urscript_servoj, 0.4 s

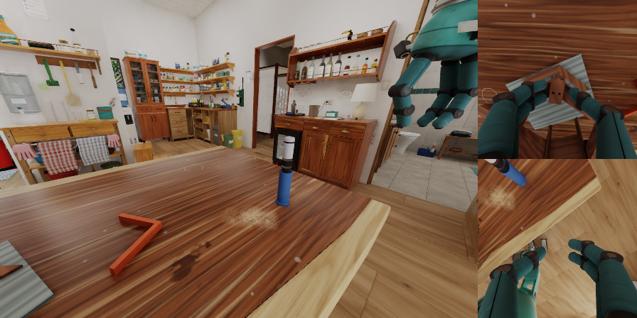R joints 73 77 -45 100 95 -104 132, 447 -339 292, 0 0 -100, -2 -100 0, 34, tips 0 -26 145, 12 25 147, -12 25 147. L joints 44 76 -21 77 75 -101 129, 454 541 193, 0 5 -100, 55 -83 -4, 33, tips 0 26 146, 12 -24 147, -12 -24 146. Torso joints 483. Base. Head -5 20. Camera 201 -9 320, 93 -9 -34, -9 -100 0
servoj([1.2680, 1.3460, -0.7818, 1.7536, 1.6645, -1.8099, 2.3008]) # right
rq_move(186) # right
set_thumb([0.000, -0.026, 0.145]) # right
set_index([0.012, 0.025, 0.147]) # right
set_middle([-0.012, 0.025, 0.147]) # right
servoj([0.7689, 1.3200, -0.3750, 1.3463, 1.3151, -1.7618, 2.2487]) # left
rq_move(188) # left
set_thumb([0.000, 0.026, 0.146]) # left
set_index([0.012, -0.024, 0.147]) # left
set_middle([-0.012, -0.024, 0.146]) # left
set_torso([0.483])
set_base([0.000, 0.000, 0.0000])
set_head([-0.0946, 0.3512])

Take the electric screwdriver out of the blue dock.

servoj([1.2586, 1.3366, -0.7724, 1.7464, 1.6561, -1.7884, 2.1786]) # right
set_middle([-0.012, 0.024, 0.147]) # right
servoj([0.7958, 1.3395, -0.3644, 1.3533, 1.3305, -1.8022, 2.2518]) # left
set_base([0.000, 0.000, -0.0002])
